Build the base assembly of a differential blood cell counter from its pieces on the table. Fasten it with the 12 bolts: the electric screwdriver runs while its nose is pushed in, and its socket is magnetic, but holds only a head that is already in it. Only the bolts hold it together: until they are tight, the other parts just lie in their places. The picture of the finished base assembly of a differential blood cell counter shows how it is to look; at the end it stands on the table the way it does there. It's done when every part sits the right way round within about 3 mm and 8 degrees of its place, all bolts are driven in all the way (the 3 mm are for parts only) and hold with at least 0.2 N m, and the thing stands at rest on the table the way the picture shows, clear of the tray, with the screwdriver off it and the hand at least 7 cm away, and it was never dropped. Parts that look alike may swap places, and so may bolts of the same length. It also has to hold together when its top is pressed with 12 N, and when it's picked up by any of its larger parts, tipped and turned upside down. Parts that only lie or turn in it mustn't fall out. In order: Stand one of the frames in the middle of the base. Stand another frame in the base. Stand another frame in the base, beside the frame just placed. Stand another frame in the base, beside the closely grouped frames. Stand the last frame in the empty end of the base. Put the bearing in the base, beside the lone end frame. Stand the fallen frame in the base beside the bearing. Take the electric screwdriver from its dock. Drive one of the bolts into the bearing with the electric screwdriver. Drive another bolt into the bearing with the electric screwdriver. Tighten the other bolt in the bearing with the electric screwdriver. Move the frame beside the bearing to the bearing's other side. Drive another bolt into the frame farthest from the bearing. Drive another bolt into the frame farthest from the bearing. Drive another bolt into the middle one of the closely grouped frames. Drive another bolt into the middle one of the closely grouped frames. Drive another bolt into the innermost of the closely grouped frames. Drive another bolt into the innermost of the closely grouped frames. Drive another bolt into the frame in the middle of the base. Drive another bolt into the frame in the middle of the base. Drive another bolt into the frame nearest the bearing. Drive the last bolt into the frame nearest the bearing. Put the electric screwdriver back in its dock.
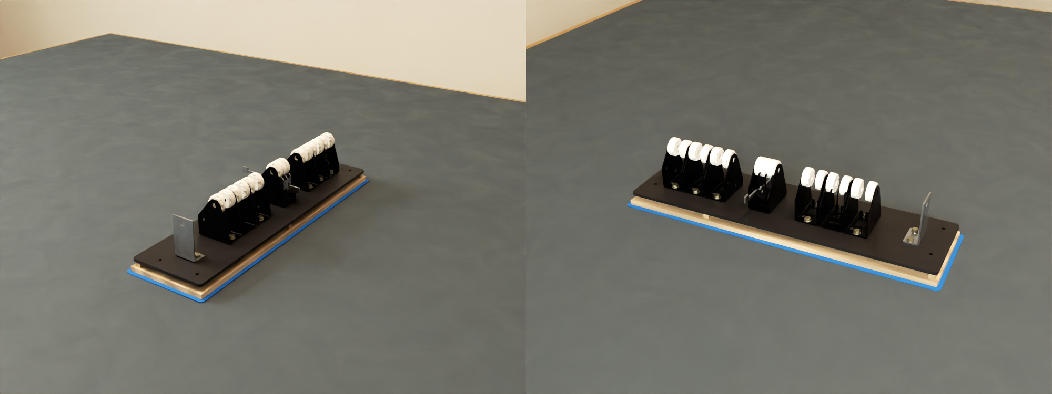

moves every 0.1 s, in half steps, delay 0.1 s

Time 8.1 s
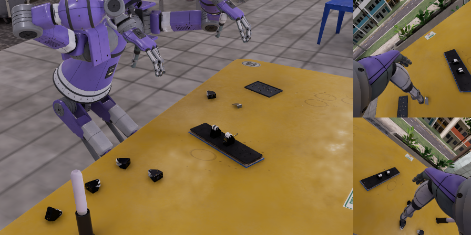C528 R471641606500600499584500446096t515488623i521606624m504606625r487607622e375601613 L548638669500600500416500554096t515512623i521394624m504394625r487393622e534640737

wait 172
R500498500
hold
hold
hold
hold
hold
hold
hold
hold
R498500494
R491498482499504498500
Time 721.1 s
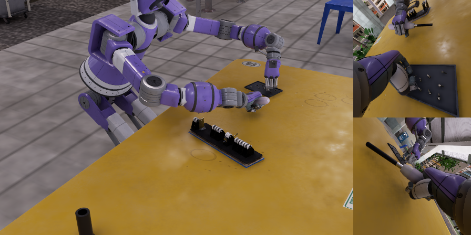C528 R579719666553584511549459577000t535564602i520538567m505537567r490535560e472674629 L597721723501600500521500598003t518466607i518440608m506457574r490460566e553672798

L496516501
hold
Rr500509492 L500504500
L500502500
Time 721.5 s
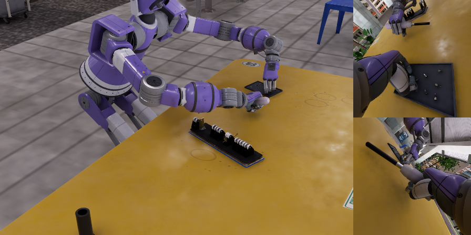C528 R579719666553584511549459577000t535564602i520538567m505537567r490535560e472674629 L596723723501600500522500598003t518466607i518440608m506457574r490460566e553673798

hold
Li499499500
Ri501509490m501509492r499509493 Lt499501499
hold
Lt500499500i500501501
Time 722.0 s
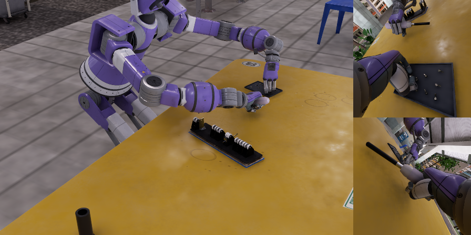C528 R579719666553584511549459577000t535564602i520538567m506537566r490535560e472674629 L596723723501600500522500598003t517467606i518440607m506457574r490460566e553673798

Lt500498500i500501500
Lt501496499i501504499m500500497r500500498
Lt501496498i501504498r500500497
Rm499509492 Li500502499m500500497r500500497
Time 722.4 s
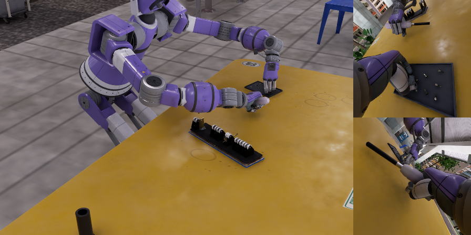C528 R579719666553584511549459577000t535564602i520538567m506537566r490535560e472674629 L596724723500600500522500598000t518463605i519443606m506457572r490460563e553673798

Lt500498499i500502499m500500497r500500497
Lt500499500i500501500m500500497r500500497
Lt500499500i500502500m500500497r500500497
Rm500510492 Lt500498500m500500497r500500497
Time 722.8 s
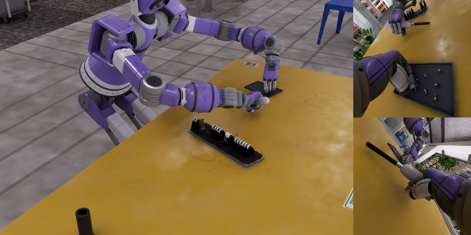C528 R579719666553584511549459577000t535564602i520538567m505537566r490535560e472674629 L596724723501600500522500598000t518461604i519445606m506457568r490460560e553673798

Lt500498500i500502500m500500497r500499497
Lt500498500m500500497
Lt500498500i500502500m500500497r500499498
Lm500499498r500499499
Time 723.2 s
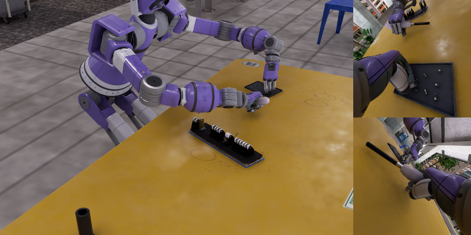C528 R579719666553584511549459577000t535564602i520538567m505537566r490535560e472674629 L596724723501600500522500598000t518460605i519446607m507456564r490458557e553673798

Lt500497499i501503499m500499498
Rr499509494 Lm500499499r500499499
hold
Li500503499
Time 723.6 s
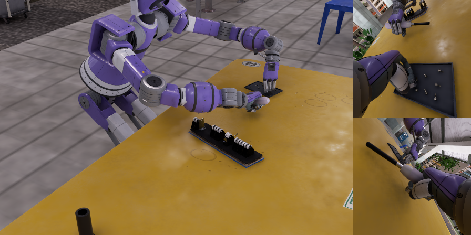C528 R579719666553584511549459577000t535564602i520538567m505537567r490535560e472674629 L596724723501600500522500598000t518459605i520446607m507455563r490457556e553673798

hold
Lt500497499
hold
hold
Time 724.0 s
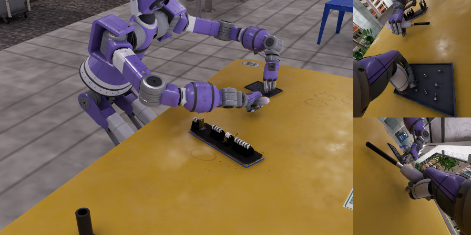C528 R579719666553584511549459577000t535564602i520538567m505537567r490535560e472674629 L596723723501600500522500598000t518460605i519446607m507455563r490457556e553673798

Lt500496498
hold
Rm500510493
hold
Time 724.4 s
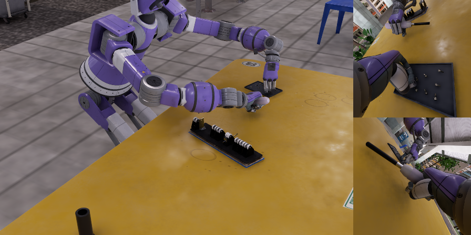C528 R579719666553584511549459577000t535564602i520538567m505537567r491535560e472674629 L596723723501600500522500598000t518459605i519446607m507455563r490457556e553673798

Rr500509493
hold
L498496501
Rm500509492 L496484499
L485474492499506498500
Ri500509490r499509493 L458480476498516494500e500488506
